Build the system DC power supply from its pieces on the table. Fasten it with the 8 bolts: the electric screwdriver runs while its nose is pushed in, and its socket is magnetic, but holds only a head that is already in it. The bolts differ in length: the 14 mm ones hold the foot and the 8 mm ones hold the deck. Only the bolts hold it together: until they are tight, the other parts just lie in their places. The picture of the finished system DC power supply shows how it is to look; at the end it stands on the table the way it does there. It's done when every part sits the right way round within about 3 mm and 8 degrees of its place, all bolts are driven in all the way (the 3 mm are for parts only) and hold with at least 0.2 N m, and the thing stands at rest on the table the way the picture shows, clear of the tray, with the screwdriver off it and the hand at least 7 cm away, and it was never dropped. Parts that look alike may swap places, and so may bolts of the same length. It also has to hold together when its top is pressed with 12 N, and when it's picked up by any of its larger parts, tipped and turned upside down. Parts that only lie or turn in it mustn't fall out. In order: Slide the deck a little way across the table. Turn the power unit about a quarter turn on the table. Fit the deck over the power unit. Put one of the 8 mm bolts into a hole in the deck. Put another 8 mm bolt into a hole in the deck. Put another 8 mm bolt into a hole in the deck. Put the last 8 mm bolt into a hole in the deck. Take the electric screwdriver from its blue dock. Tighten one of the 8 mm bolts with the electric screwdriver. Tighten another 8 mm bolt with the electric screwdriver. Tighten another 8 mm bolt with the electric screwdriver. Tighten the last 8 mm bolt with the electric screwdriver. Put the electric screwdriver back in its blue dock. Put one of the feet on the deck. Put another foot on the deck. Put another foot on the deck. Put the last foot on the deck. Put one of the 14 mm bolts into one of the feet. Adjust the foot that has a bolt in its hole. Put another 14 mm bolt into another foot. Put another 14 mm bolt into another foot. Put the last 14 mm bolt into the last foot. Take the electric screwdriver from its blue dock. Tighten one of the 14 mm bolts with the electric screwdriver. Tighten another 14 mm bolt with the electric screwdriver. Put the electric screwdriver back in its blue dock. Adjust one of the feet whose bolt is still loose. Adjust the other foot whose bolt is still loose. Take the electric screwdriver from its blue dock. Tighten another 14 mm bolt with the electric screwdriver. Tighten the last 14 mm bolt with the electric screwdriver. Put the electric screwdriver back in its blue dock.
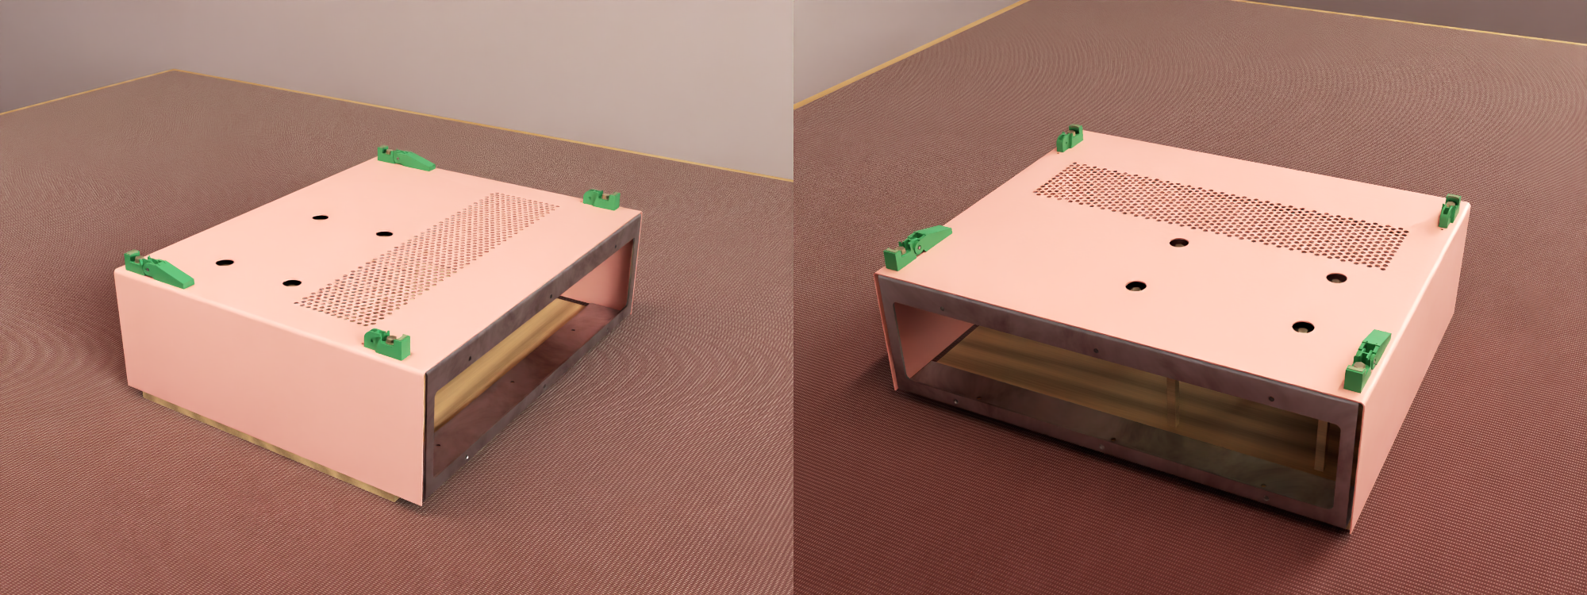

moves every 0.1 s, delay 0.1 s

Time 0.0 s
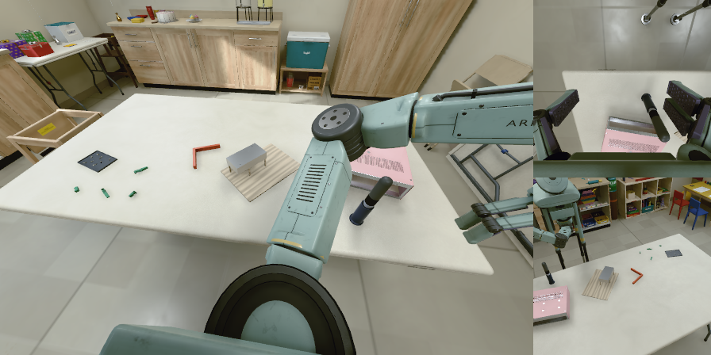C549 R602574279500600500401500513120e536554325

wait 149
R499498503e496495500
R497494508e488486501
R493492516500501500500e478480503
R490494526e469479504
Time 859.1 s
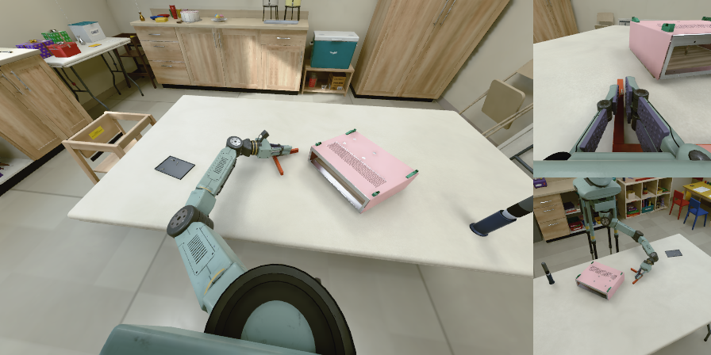C549 R521633408593526527528500404010e445616303

hold
R500501500
hold
R500501500500500500503
R500501500500500500490
hold
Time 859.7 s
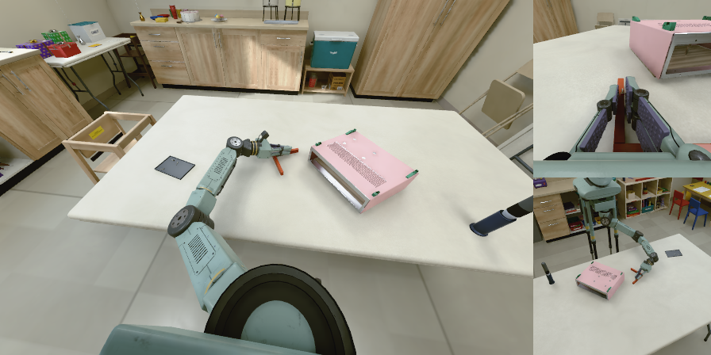C549 R520633409593526527528500404010e445616303

hold
hold
hold
hold
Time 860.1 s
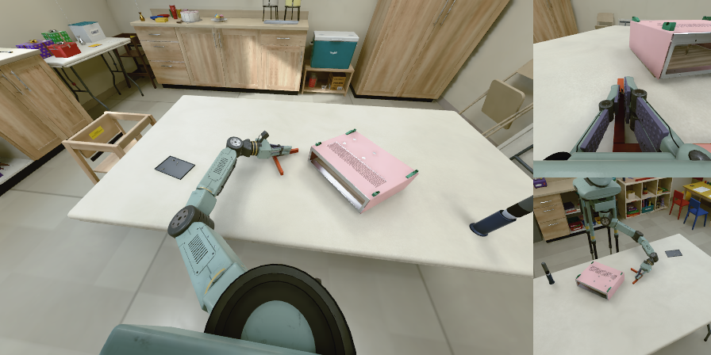C549 R521633409593526527528500404006e445616303

hold
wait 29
R500498500499499501500
R501492500499497501500
R502484501497491503500
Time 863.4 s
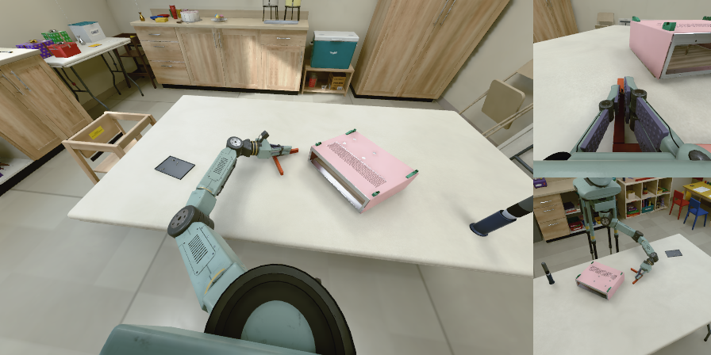C549 R521632408592527528529499404006e444616303

R503479501493482507500
R504477500492478509500
R505480499493479508500
R504483499493481507500
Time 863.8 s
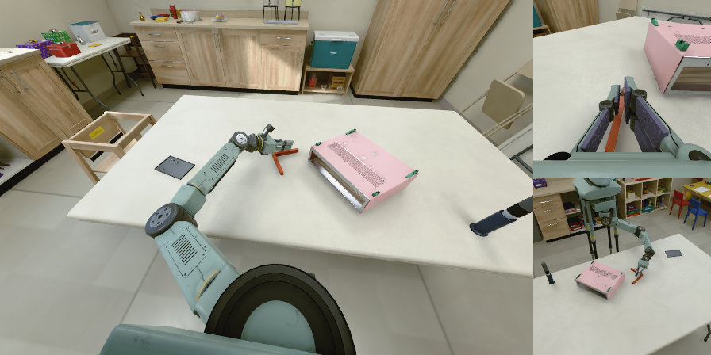C549 R522623409578539548554495416006e432597299

R503485499494483506500e493420507
R503485498494485505500e502423508
R503487497494486505500e509437507
R502490498494487505500e509461505
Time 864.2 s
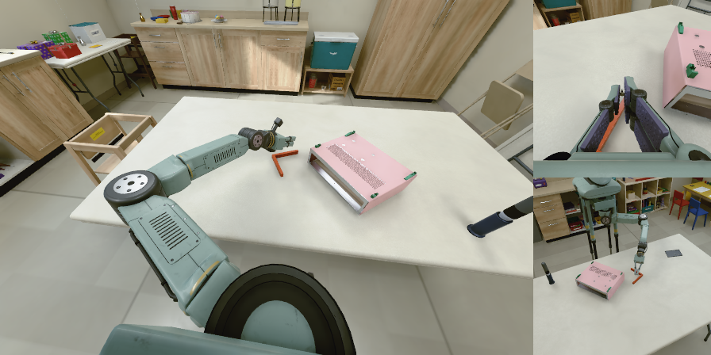C549 R524620408561550561573494432006e431568302

R504487499493485505500e507487506
R504480500492479506500
R504478499490473507500
R506476499488471507500
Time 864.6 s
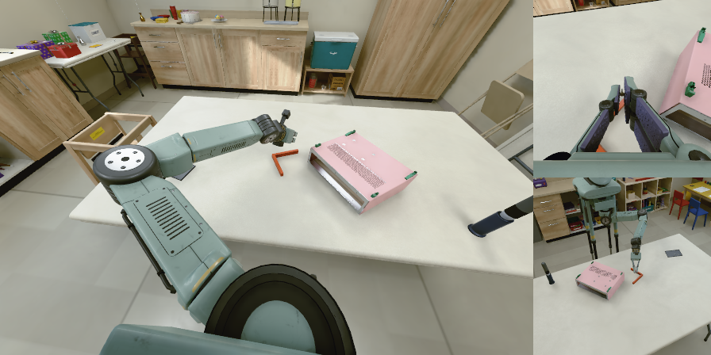C549 R525612407539562569589495454006e437560307

R507476498487471506500
R507476497487471504500
R507477496486472502500e542483522
R509479494485472500500e543493522
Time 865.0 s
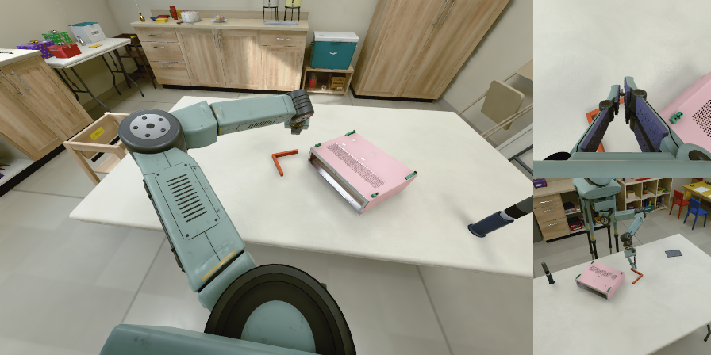C549 R528601407504576565600497497006e454548317

R512483493485472499500
R516487492486472498500
R520492492486472496500
R523497492487472494500
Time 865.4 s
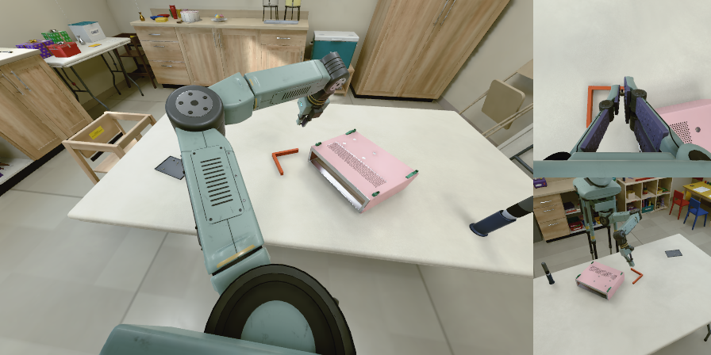C549 R534592404483588544592498539006e474544325

R525500491488473493500
R525501490490473491500
R525502490491473490500
R524503491492473490500e526505505
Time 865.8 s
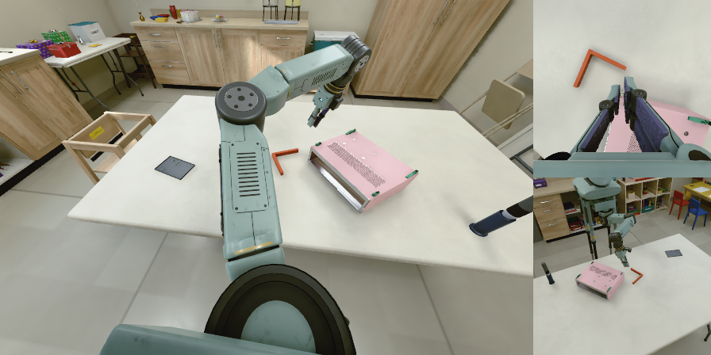C549 R544592400481596520568498574006e490546329

R522505492492473489500
R520509493494473487500
R517514495495473487500
R514519496496473487500
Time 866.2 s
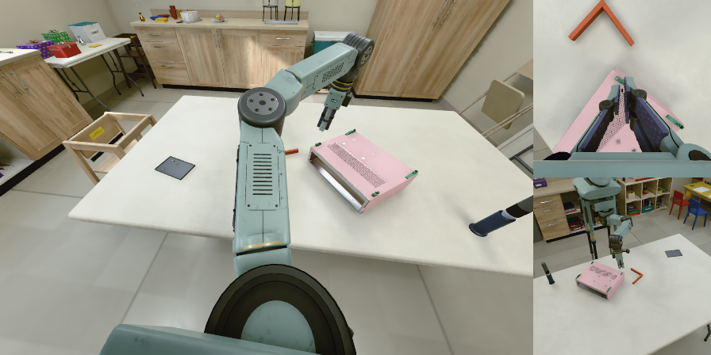C549 R554596396494600504531498595006e495551331

R511520497497475488500
R508516497498480490500
R506510498499487493500
R503504499
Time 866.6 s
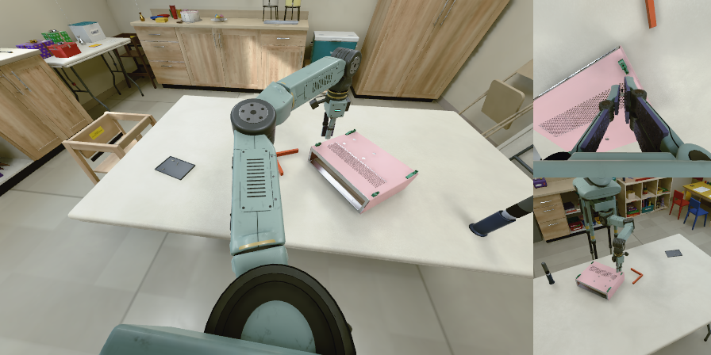C549 R559603395509600500498500600006e489556332

R501501500500499499500
hold
R500500500
hold
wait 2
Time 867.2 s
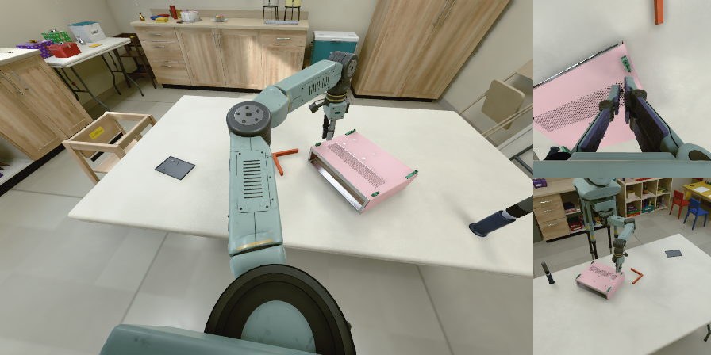C549 R559604395511599501495500600006e489556332

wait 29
R499500500
R494501501
R489502502
R485503502
R484504502
